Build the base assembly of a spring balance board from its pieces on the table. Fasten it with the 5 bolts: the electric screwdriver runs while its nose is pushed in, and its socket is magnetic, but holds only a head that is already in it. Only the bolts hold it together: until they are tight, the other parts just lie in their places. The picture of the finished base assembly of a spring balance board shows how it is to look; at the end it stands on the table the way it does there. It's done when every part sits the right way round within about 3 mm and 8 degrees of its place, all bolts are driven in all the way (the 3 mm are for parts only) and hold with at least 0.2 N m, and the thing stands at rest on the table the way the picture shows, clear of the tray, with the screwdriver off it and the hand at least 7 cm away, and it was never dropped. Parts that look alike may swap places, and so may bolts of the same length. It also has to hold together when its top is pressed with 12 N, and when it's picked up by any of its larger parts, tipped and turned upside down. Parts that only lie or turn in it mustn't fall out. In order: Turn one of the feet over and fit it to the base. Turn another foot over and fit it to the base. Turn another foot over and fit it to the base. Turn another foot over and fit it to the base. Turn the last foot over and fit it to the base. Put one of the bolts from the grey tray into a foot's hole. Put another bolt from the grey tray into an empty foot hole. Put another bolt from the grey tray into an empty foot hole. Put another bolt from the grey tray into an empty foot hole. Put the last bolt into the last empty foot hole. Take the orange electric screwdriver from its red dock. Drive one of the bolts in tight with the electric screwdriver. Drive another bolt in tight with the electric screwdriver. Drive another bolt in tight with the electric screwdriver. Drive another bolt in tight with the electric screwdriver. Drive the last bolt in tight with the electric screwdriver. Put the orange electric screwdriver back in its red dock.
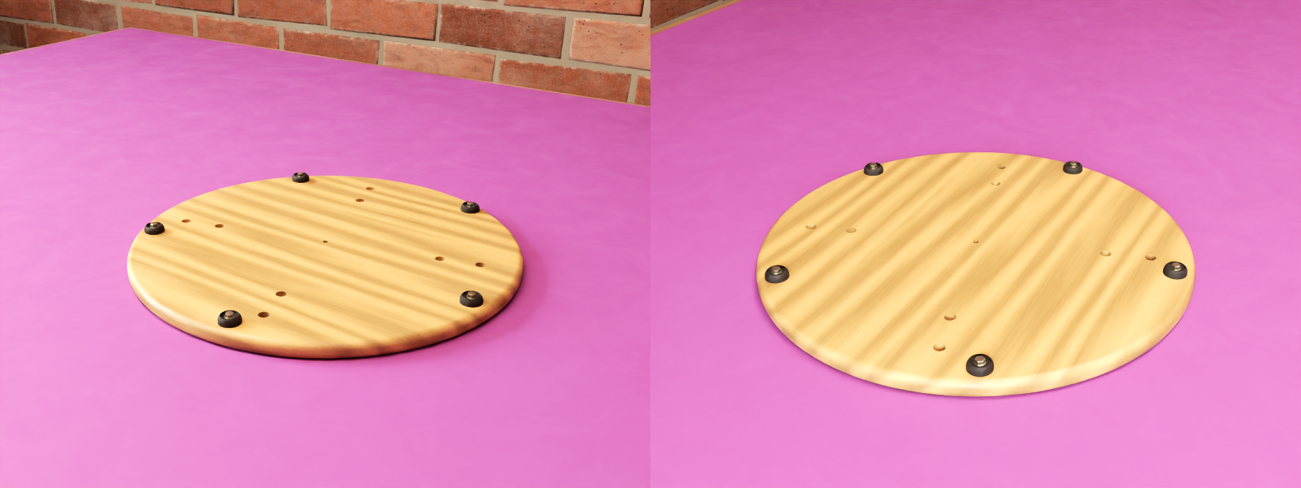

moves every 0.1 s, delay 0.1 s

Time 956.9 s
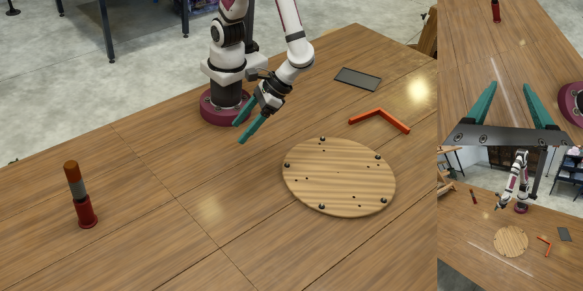C542 R508678459448585495490499600058

R468491483499516492500
R467491483499517492500
R467490483499516492500
R466490484498516492500
R466490483497516493500
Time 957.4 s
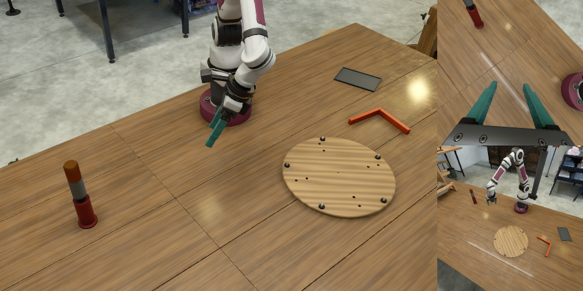C542 R492673452462592508518499598058

R466490482497516493500
R466491483497516492500
R466491483496516492500
R467492483495516493500
R467492483495516494500
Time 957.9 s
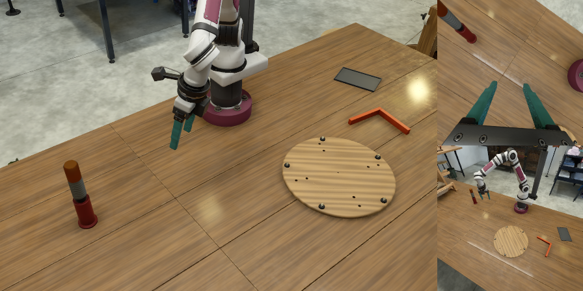C542 R474668444480597512546499589058

R467493483494516494500
R468493483494517493500
R467494483494517493500
R466494483493516494500
R467494483492516495500
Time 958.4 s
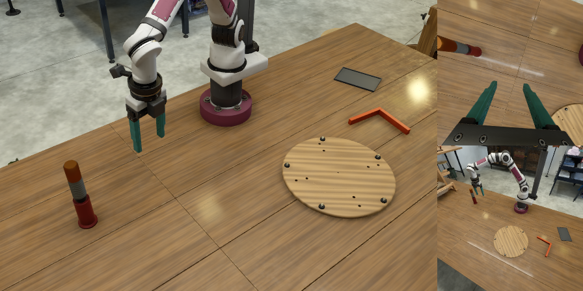C542 R457664436497600506571498571058

R468494483492516495500
R467493483492516496500
R466493483492517496500
R467495483491517496500
R468497483491516497500
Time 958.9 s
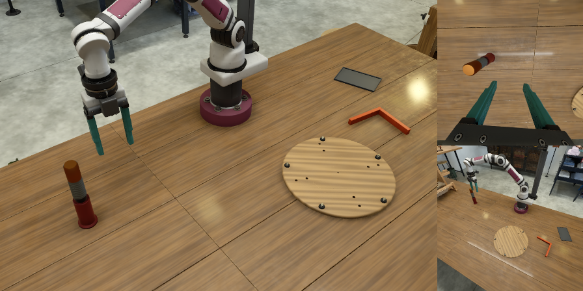C542 R440661428506600492588499547058

R467498483490516497500
R467499483490517498500
R470501485491516499500
R474503487492513499500
R482504491494509499500
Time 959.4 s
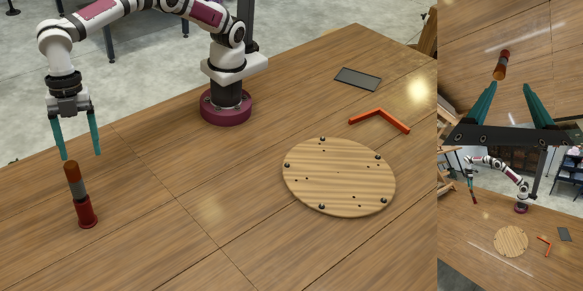C542 R423660420506596474598499519058

R491505495
hold
R499501499499501501500
hold
R500500500500500500500
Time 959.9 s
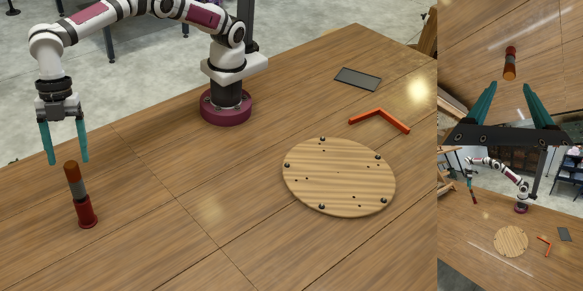C542 R418662417504595469599500511058

hold
hold
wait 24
R500501500
R499504500
R498512501
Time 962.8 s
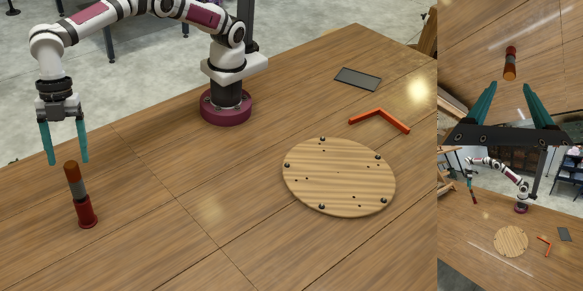C542 R418662417504595469599500511058

R497521502
R498528502
R499533501500500500486
R499536500
R500536500
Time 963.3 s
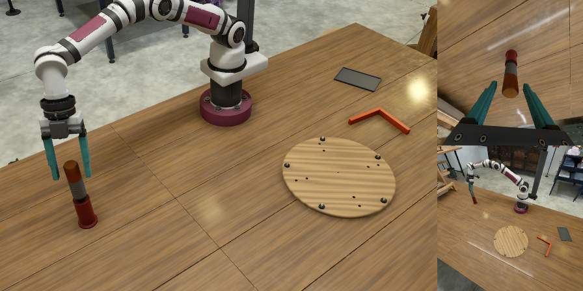C542 R417676418504595469599499511051

R500532500
R500526500
R500518500
R500510500
R500504500
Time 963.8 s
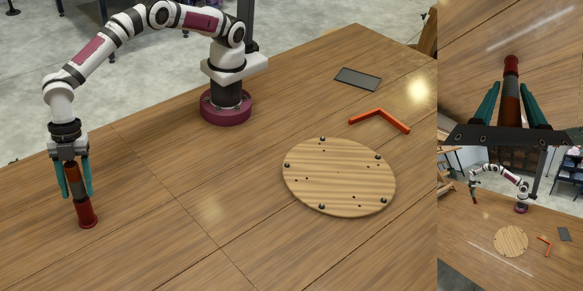C542 R417690418504595469599499511044

hold
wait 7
R500500500500500500460
R500500500500500500460
R500500500500500500460
hold
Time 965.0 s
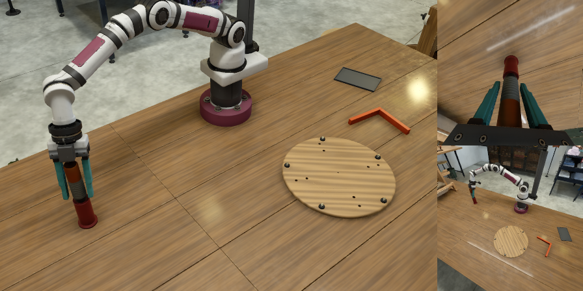C542 R417690418504595469599499511043

R500500500500500500468
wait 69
R500499500
R500497500
R500490500
R500479500
R500467500
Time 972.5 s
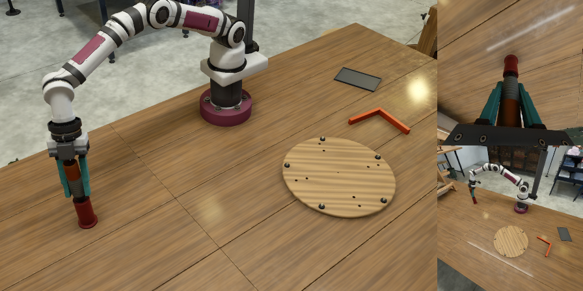C542 R418687418504595469599499511032

R500456500
R502450500
R509453503500497500500
R518462506500494500500
R528477509500491500500
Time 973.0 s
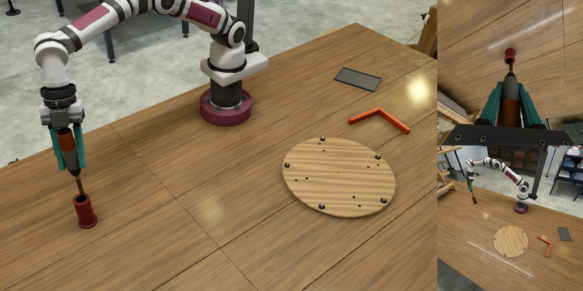C542 R420665419504595469599500513032

R536489512500488500500
R541495515501486499500
R545496517501484499500
R548497518501483499500
R551498518501483499500
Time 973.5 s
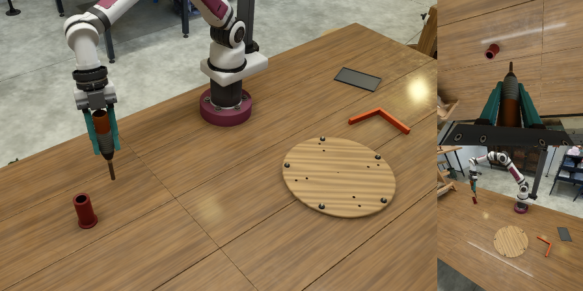C542 R440660426511595470593501536032

R551500519501483499500
R550501519501482499500
R550502519501482499500
R551503520501482499500
R551504521500482499500
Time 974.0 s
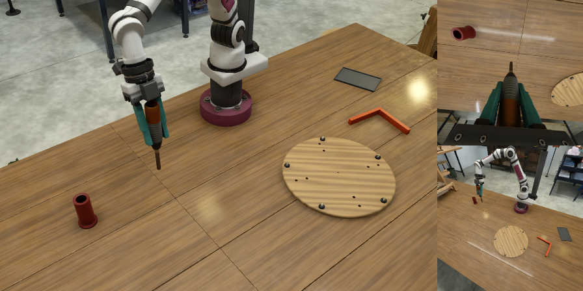C542 R467661435520595475577500563032

R551505521500482499500
R551506521501482499500
R551507521501483499500
R551508521501482499500
R550508520500482499500
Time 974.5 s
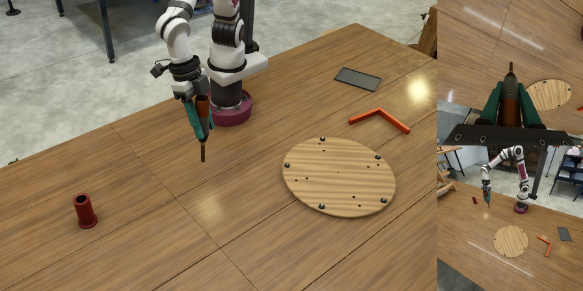C542 R494664445526595483554500584032

R550507521500482499500
R549507521500483499500
R549509519501483499500
R551510519501483499500
R550510520500483499500
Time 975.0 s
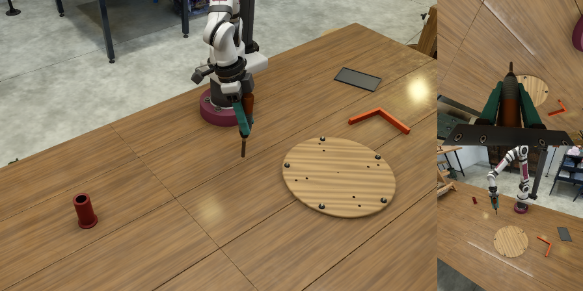C542 R520669454530595492525500597032

R548511521500483499500
R548513521501483498500
R545514519501484498500
R535515515500487499500
R525514510500491499500
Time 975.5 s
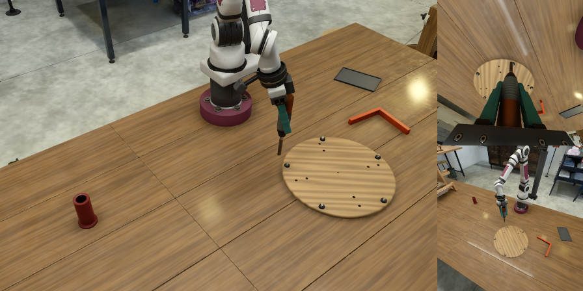C542 R546677464531595502494500600032

R513509505500495499500
R505504502
hold
hold
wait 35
R500501500
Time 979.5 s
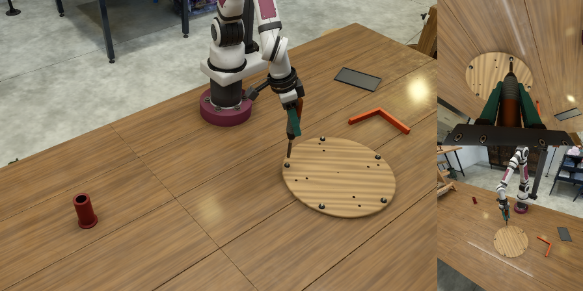C542 R550680465532595504489500599032

R500504500
R500505500
R499505500
R499505500
R500505500
